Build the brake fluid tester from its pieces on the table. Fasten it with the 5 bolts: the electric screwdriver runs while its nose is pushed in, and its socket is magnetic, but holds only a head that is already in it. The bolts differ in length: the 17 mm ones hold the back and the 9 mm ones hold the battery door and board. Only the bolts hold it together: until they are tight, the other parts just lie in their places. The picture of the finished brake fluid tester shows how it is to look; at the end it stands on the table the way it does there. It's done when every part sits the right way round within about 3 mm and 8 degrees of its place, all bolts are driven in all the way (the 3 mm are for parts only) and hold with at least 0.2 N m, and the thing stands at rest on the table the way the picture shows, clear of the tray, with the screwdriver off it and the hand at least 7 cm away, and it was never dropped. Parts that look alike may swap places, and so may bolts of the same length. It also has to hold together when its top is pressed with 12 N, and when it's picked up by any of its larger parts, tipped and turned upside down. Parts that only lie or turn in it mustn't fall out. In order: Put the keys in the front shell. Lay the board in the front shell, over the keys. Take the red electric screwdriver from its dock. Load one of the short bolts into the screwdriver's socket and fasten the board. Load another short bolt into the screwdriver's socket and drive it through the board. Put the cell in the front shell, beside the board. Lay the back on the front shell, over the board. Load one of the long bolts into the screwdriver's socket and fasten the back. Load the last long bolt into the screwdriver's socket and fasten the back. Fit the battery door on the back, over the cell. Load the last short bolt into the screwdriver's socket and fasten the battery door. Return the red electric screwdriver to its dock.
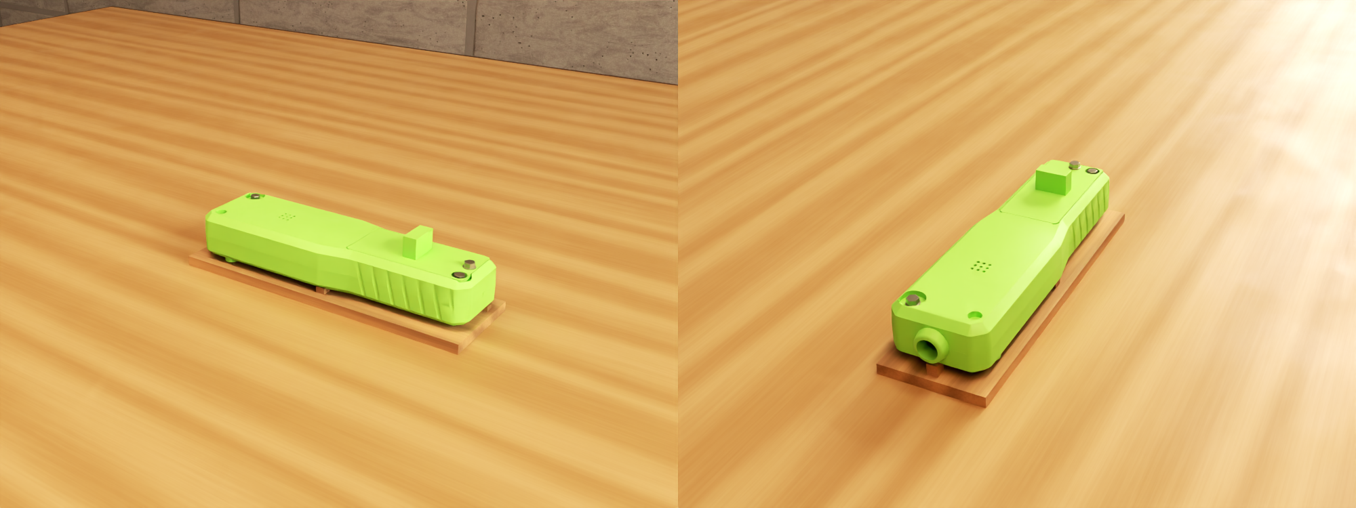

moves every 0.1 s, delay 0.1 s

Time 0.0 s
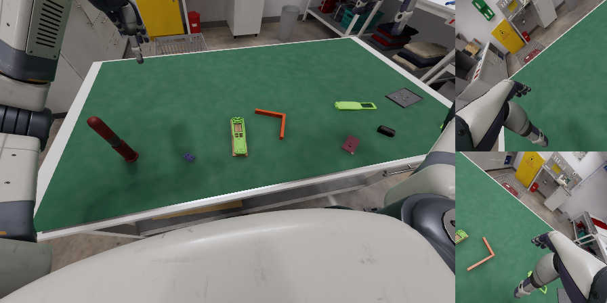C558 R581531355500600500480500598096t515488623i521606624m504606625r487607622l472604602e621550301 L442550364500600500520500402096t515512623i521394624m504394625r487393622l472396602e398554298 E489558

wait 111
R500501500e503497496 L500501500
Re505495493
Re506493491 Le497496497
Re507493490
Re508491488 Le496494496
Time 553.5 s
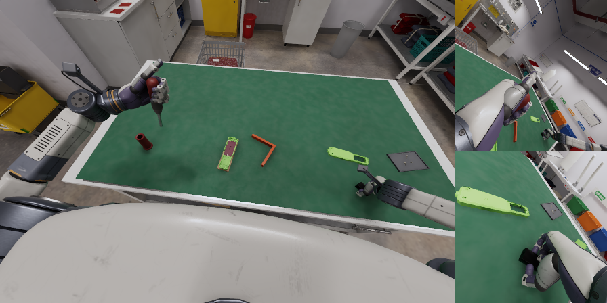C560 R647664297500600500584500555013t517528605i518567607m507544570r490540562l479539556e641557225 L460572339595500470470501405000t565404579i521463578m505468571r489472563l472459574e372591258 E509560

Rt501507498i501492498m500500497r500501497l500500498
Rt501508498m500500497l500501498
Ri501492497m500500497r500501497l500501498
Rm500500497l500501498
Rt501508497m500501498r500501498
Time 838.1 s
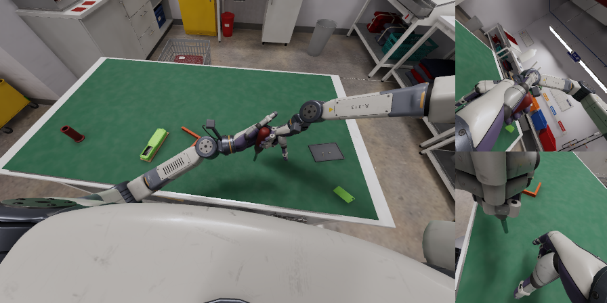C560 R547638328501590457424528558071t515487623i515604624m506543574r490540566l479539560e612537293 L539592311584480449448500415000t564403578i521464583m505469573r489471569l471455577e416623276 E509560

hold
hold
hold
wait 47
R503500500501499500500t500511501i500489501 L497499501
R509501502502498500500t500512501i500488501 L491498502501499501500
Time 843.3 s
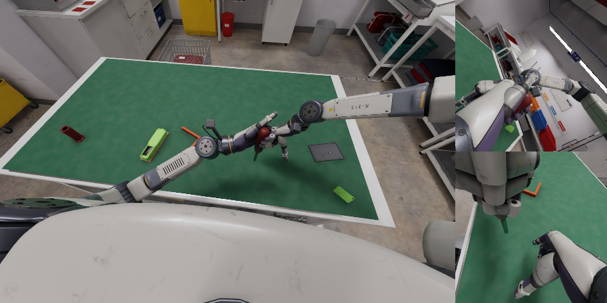C560 R547638328501590457423528558066t515491624i515601625m506543574r490540566l479539560e612537292 L538592311584480449448500415000t564403578i521464583m505469573r489471569l471455577e416623276 E509560

R519503503504496501500t500513500i500488498 L481495505501498502500
R530506505506493501500t500510496i500489489 L470492510501497502500
R539507507508491501500t500512489i501487482 L462490514502497502500
R544508508509489502500t501512484i501490486e526525473 L457489516502497503500
R547509509509489503500t501510487i501490493 L455488517502497503500
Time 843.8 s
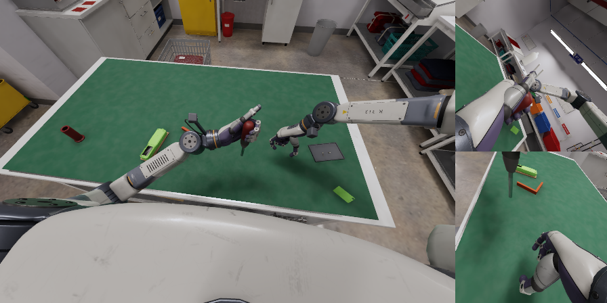C560 R561640331504594466417521552035t516511617i516579611m506543574r490540566l479539560e619541286 L525589316586483453452500412000t564403578i521464583m505469573r489471569l471455577e406619274 E509560

R548510509509489503500t501512493i501490499 L456487516502496503500
R547508510510489503500t500510497i501488500 L456486516502496503500
R547509508510489503500t501511499i501495500 L455486516501496503500e474479486
R546509508509489504500i501495500 L456487516501497503500
R547509509509489504500 L455488515502497503500
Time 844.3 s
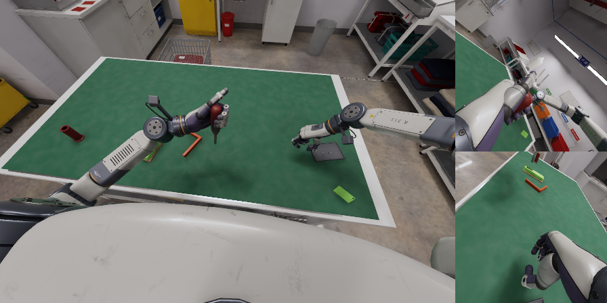C560 R585645336503599484407509537012t517527606i518566608m506543574r490540566l479539560e629552274 L502582325590490459458500409000t564403578i521464583m505470573r489471569l471455577e390610269 E509560

R547510509509489504500t499497500i500498499 L454489516502496503500e478482485
R547509509509488504500t500502498i501492497m501500498r500501499l500500498 L453488516502496503500
R546510508508488505500t501510495i502486493m501500497r500500497 L453488517501496503500
R542512509507490505500t502515493i503485492m500500497l501500497 L454489516501496503500
R535515508506492504500t500499502i499506503m500500502r500500502l500500502 L454489516501496503500e487485489
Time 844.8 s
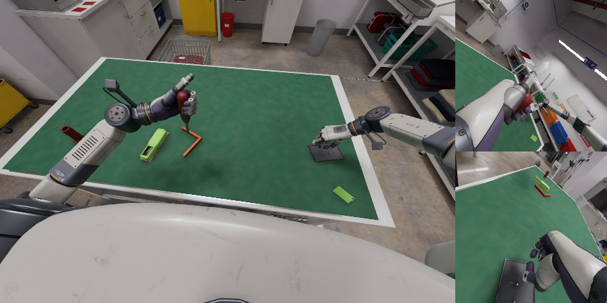C560 R611651342495600500401495516000t518538602i520551602m507543571r490540563l479539557e628565273 L476576334594496466466500406000t564403578i521464583m505470573r489471569l471455577e378599260 E509560

R523517505504494502500t499494504m500500502r500500502l500500502 L457489515502497503500
R513516502502497501500t499494504m500501503 L462490513502497502500e491489495
R505513501r500500501 L474493509501498501500
R502509500 L485496505500499501500
hold
